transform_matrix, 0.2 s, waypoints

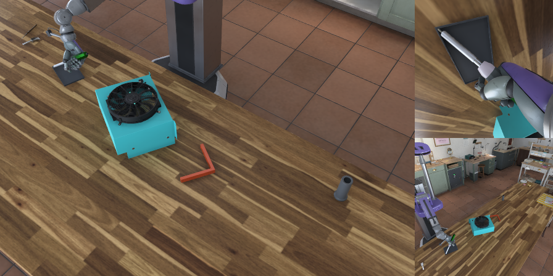R 689 -15 56, 81 41 -42, -53 21 -82, 0, tips 35 64 102, 19 32 74, 5 29 74, -9 26 68, -20 28 64. Base. Camera 1497 1298 1344, -52 -37 -77, -59 81 0
matrix: 0.247 -0.534 0.809 0.689 -0.886 0.215 0.412 -0.015 -0.394 -0.818 -0.420 0.056; gripper: 0.000; thumb: 0.035 0.064 0.102; index: 0.019 0.032 0.074; middle: 0.005 0.029 0.074; ring: -0.009 0.026 0.068; little: -0.020 0.028 0.064
base: 0.000 0.000 0.000

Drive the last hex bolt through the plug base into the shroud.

matrix: 0.242 -0.491 0.837 0.690 -0.887 0.237 0.396 -0.017 -0.393 -0.838 -0.379 0.060; thumb: 0.034 0.065 0.101; index: 0.019 0.032 0.073; little: -0.017 0.029 0.056
